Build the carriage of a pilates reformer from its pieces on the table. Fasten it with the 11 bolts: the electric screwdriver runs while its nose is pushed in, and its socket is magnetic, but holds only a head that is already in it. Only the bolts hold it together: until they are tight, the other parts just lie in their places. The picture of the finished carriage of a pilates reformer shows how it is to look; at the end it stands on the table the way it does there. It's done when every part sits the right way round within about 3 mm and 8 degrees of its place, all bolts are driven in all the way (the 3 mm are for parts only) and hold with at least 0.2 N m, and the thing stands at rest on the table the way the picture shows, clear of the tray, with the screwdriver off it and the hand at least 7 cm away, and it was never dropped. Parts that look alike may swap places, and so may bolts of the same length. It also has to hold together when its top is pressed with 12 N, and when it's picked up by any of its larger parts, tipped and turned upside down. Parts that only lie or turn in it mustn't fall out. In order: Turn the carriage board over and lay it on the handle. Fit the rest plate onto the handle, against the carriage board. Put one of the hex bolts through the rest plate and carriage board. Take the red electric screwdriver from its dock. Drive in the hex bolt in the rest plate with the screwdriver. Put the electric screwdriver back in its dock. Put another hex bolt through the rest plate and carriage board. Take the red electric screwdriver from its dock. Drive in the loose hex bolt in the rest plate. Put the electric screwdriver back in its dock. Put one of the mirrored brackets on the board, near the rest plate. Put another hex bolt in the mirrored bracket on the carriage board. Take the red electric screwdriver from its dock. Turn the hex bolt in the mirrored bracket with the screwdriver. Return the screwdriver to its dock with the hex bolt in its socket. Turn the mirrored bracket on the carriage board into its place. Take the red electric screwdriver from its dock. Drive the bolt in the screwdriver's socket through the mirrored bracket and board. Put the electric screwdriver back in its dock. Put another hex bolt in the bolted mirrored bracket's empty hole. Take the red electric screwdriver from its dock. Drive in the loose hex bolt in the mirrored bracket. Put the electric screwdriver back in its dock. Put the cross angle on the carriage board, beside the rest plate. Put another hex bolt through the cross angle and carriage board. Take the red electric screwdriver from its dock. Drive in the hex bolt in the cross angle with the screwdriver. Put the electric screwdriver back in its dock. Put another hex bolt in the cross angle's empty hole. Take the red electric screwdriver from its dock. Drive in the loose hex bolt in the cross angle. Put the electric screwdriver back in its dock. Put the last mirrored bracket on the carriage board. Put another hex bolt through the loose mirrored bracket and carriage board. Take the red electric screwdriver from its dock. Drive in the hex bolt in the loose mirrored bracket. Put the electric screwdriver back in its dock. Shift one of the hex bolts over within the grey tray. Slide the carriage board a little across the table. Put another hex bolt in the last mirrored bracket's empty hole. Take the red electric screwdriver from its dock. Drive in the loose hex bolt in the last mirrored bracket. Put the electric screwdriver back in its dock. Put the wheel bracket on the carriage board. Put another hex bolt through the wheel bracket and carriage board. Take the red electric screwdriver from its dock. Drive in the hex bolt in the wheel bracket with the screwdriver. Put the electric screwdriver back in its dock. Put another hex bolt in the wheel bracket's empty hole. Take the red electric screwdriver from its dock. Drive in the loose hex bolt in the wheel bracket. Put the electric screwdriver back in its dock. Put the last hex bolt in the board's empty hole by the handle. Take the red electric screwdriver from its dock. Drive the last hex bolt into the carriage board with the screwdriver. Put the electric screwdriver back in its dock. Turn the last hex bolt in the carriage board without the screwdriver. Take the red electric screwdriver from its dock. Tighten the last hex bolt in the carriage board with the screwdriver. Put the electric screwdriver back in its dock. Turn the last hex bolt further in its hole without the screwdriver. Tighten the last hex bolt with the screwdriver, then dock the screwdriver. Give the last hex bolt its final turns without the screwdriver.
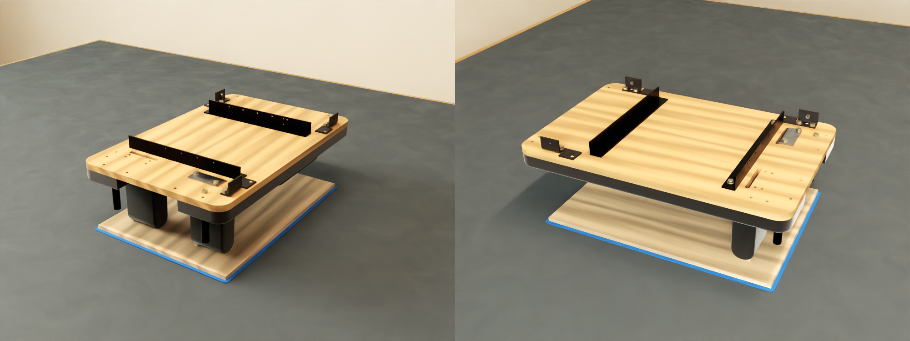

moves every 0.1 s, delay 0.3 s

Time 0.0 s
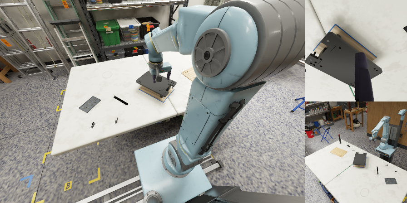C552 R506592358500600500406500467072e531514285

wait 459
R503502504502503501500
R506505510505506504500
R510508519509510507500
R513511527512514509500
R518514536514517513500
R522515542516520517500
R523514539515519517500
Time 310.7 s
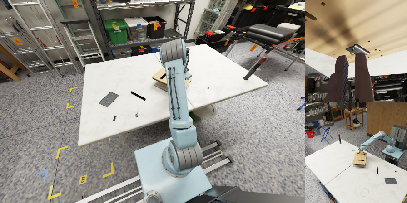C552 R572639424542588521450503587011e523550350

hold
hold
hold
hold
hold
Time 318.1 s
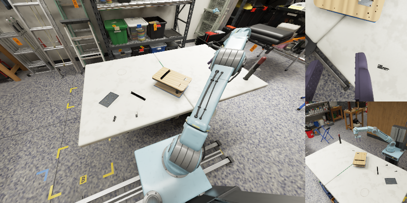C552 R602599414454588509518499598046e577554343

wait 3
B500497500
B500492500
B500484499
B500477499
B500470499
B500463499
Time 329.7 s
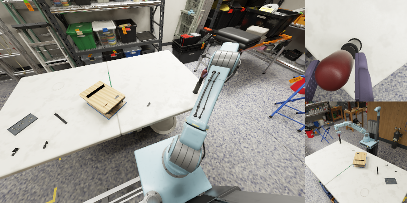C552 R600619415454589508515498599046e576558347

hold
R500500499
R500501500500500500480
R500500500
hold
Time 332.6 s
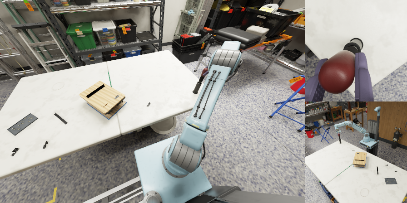C552 R600616414454589509515498599034e575556345

R502474499
R501466498
R500462498
R499461500
R499463500
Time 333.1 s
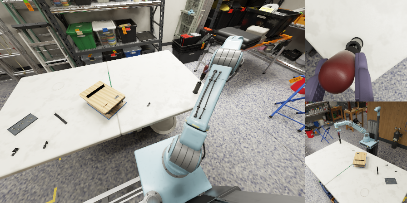C552 R600608414455589509515498599034e575555345

R499467499
R499473499500500501500
R496480499
R486484498
R475486496
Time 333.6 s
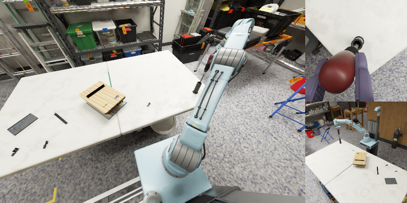C552 R600588414454589509515498599034e576554343

R465493493
R459500490
R453502487
R450501485
R448501485
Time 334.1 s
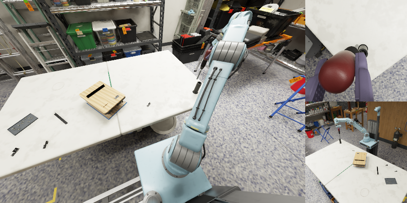C552 R587582412454588509515498599034e569546340

R446501486499500500500
R448501487
R450501486
R450499487
R450498488
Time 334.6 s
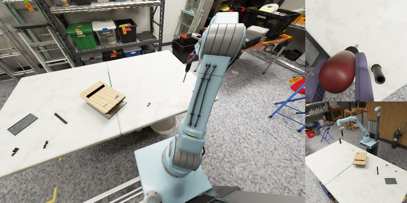C552 R559584404454588509516498599034e551531327

R450499489
R449500487
R448500487
R448500487500501500500
R447501487
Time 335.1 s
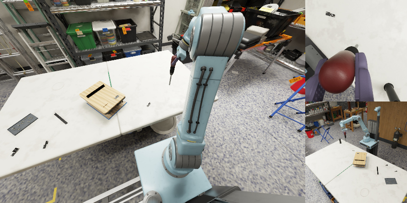C552 R531584398454588509516499599034e538523317

R449502487
R449502487
R449501486
R450501486499500501500
R450501486
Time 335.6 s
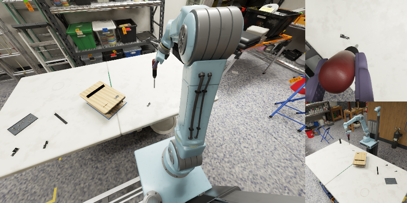C552 R502586391454588509516498599034e530520308

R450502487
R450502485
R449501486
R449500488
R448500488
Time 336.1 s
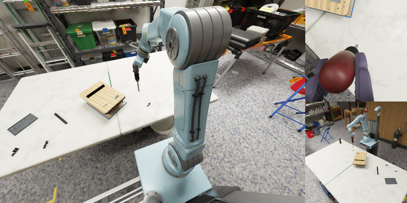C552 R474587384453588508517499599034e523520305

R450500488
R454499490
R459501492
R469503493
R480504495
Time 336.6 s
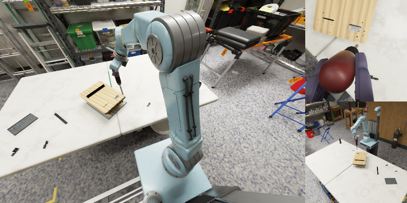C552 R446587377453588508517499599034e513522306

R489505497
R495507498
R499506500
R501503500
hold
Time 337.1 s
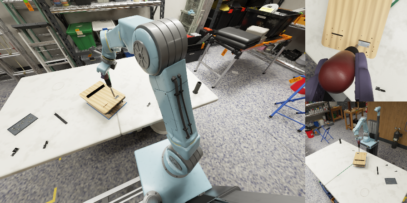C552 R433590375453588508517499599034e505524308

hold
hold
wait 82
R500501503
R499503506
R499504505
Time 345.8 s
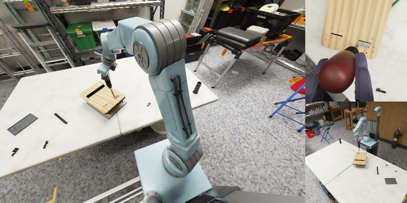C552 R433592375453588508517499599034e505525308

R499503502
R500502501
R500502501
hold
hold
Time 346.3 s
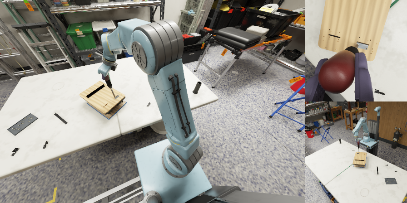C552 R433593377453588508517499599034e504526310

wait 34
R500499499
R499500498501500500500
hold
R500499499
hold
hold
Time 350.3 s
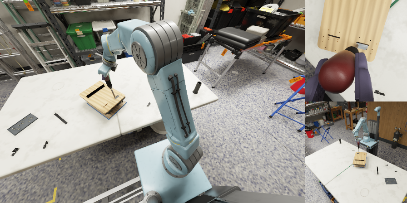C552 R432594376453588509517499599034e504526310

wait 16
R500500500
R500502500e502503502
R500502500
R501501500
hold
hold
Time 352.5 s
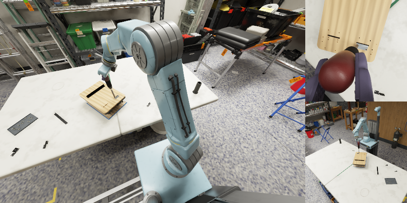C552 R432594376453588509517499599034e504526310

hold
hold
R500499500
hold
R500499500500500499500
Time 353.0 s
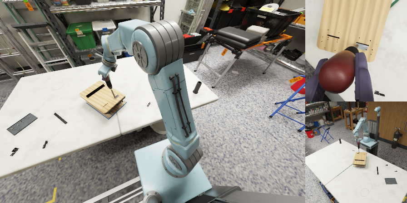C552 R432594376453588509517499599034e504526310

hold
hold
hold
hold
hold
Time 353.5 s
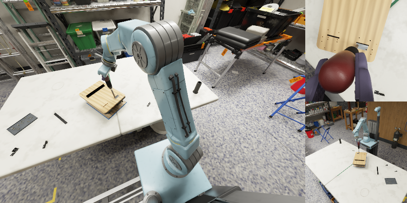C552 R432594376454588509516498599034e504526310

hold
hold
hold
hold
hold
hold
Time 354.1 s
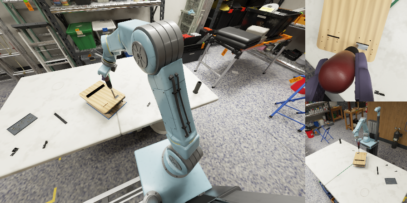C552 R432594376454588509517498599034e504526310

hold
hold
hold
R500499499501500499500
hold
hold
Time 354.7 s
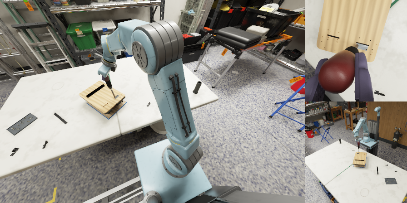C552 R432594376454588509517498599034e504526310

R501500500
hold
hold
hold
hold
hold
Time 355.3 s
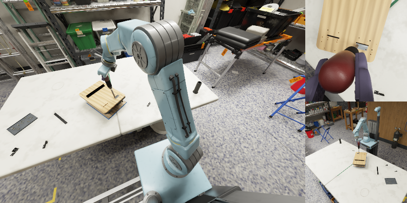C552 R432594376454588510517498599034e504526310

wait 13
R500502500
R500503500
R500504500
R500505500
R500506499
R500506499
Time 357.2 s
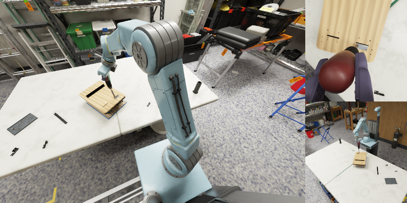C552 R432594376454588510517498599034e504526310

R500506499
R500506500
R500505500499500499500
hold
R500506499
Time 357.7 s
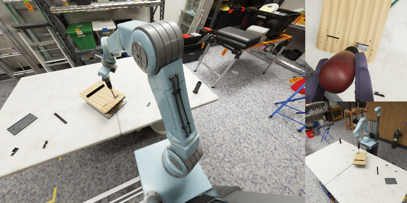C552 R432595376453588511517497599034e504526310

hold
R500506500
hold
hold
R500505500
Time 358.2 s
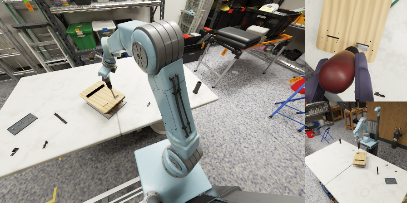C552 R432595376453588511517497599034e504526310

hold
hold
hold
hold
R500505500
